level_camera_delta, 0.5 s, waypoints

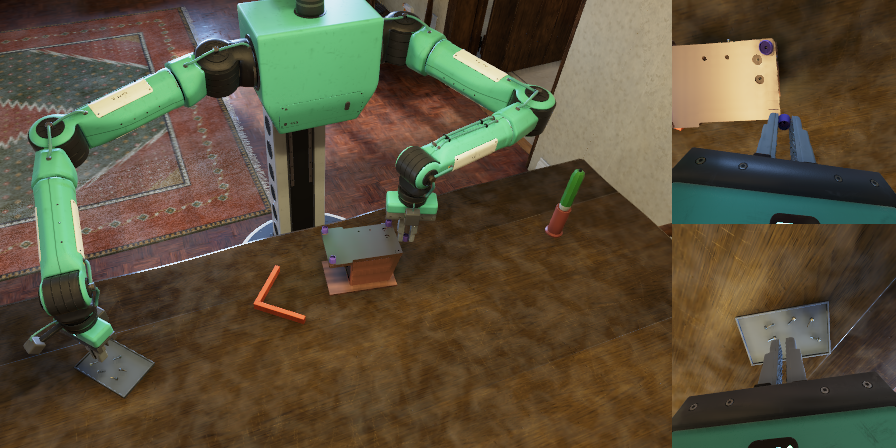R -479 1018 616, 0 100 0, -88 0 47, 6. L 187 928 890, 0 100 1, 100 0 -3, 15. Camera 1096, 2 71 71, 100 -2 0

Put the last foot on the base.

R500500500500500500502 L487515491499504500495
